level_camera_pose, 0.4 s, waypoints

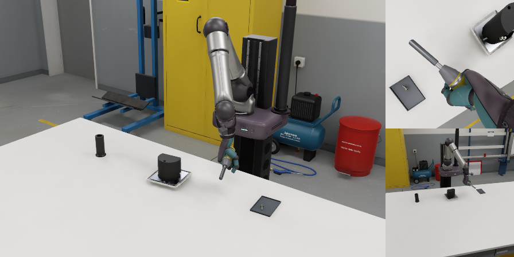R 189 788 1490, 69 70 -18, -70 71 9, 0, tips 35 61 105, 20 34 73, 5 36 75, -9 28 70, -20 28 69. Base. Camera 880, 1 38 92, 100 -1 0
R547697622569570482430571509000t500500500i500500500m500500500r500500500l500500500 B500500500

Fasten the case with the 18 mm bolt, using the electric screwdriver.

R579700625584554491449583524000t499511493i502510479m500507476r499511477l497513478
